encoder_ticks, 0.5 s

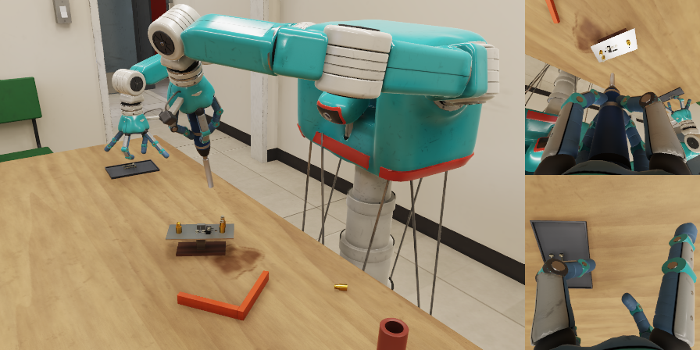R joints 62 70 -70 81 90 -76 -24, 502 -446 839, -1 0 -100, 68 73 0, 53, tips 0 -39 119, 95 0 110, 0 27 112, -96 0 108. L joints 96 35 -73 72 -58 86 57, 478 32 1042, -26 -33 -91, 97 -6 -25, 22, tips 0 15 120, 18 0 121, 0 -20 122, -17 0 122. Torso joints 421. Base. Camera 771 864 1315, -43 -82 -38, -89 46 1
2752,2849,1251,2966,3068,1188,1773,53,0,-39,119,95,0,110,0,27,112,-96,0,108,3144,2446,1215,2870,1383,3025,2695,22,0,15,120,18,0,121,0,-20,122,-17,0,122,421,0,0,2048

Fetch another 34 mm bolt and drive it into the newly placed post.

2716,2826,1280,2708,3106,1194,1393,21,0,-23,111,97,0,108,0,12,111,-96,0,109,3178,2330,1247,2694,1426,3054,2659,7,1,-10,101,-20,1,88,3,19,90,20,2,92,421,0,0,2048
